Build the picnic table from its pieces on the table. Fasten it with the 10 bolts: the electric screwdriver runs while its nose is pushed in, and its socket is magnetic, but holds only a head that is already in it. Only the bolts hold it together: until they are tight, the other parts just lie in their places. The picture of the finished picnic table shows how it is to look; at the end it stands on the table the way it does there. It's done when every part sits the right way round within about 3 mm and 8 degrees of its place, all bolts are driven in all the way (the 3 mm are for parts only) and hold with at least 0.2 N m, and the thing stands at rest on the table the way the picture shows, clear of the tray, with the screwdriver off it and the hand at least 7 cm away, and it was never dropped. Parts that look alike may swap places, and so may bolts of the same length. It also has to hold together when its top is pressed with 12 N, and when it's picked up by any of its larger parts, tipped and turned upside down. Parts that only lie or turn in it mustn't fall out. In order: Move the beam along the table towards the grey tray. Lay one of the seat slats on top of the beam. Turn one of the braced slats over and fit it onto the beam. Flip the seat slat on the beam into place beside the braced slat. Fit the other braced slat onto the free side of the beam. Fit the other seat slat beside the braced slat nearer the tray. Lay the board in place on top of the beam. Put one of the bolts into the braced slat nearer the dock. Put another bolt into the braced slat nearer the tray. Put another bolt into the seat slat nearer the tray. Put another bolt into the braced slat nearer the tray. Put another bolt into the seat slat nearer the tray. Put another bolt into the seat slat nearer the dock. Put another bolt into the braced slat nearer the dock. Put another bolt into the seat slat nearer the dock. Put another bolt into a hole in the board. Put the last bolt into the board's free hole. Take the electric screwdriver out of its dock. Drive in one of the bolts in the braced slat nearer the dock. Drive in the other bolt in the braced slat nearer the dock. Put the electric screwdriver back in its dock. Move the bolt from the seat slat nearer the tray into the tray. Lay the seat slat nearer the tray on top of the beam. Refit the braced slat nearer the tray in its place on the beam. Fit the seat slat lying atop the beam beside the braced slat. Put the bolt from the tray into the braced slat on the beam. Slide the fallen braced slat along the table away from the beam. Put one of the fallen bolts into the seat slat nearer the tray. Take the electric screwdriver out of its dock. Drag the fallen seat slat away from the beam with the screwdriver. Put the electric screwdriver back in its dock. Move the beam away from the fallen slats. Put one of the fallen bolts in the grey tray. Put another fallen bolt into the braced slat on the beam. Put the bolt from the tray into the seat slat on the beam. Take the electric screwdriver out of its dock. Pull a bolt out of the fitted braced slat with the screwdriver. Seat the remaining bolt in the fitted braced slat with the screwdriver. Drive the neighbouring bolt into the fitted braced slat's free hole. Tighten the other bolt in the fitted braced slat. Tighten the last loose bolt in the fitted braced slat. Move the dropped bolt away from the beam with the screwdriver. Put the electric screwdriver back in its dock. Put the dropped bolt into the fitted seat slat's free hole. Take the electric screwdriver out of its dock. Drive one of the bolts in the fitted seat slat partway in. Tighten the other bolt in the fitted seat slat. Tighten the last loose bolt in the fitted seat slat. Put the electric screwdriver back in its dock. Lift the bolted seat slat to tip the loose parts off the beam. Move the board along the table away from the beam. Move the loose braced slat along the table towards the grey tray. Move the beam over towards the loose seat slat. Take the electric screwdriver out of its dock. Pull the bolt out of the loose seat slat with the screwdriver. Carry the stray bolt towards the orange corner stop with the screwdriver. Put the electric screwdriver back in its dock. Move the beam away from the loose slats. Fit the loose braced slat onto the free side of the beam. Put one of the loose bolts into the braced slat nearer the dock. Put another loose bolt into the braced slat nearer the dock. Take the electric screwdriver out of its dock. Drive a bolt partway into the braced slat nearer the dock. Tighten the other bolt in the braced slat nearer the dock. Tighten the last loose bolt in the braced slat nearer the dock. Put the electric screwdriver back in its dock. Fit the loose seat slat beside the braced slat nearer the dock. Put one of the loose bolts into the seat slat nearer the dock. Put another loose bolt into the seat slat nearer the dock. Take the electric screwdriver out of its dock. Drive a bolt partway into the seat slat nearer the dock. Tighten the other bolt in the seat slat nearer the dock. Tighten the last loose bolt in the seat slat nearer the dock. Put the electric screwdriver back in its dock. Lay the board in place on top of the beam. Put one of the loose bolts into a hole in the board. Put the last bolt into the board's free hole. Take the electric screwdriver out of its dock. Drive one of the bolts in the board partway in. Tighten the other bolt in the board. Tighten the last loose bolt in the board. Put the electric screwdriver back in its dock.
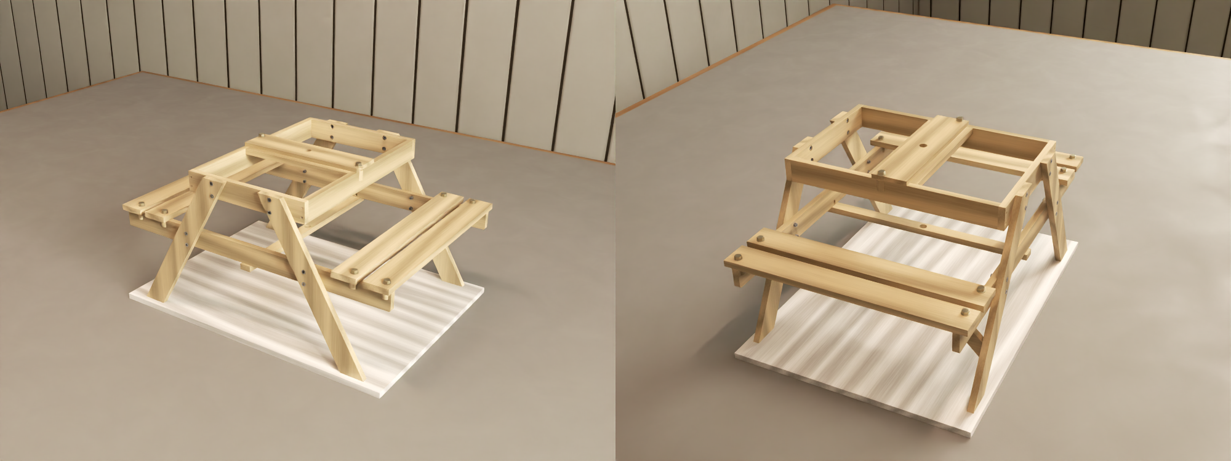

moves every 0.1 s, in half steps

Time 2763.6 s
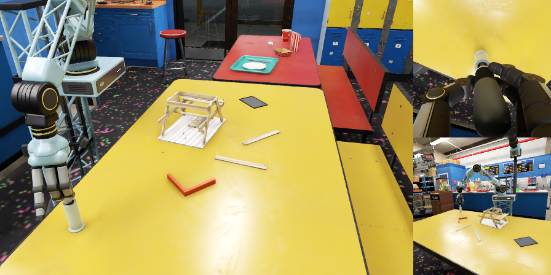C530 R392642434501600494522494403023t500480675i530519677m500526678r470608671e406500527

R499514502
R501510503m500481494
hold
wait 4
R499510502
R499514502
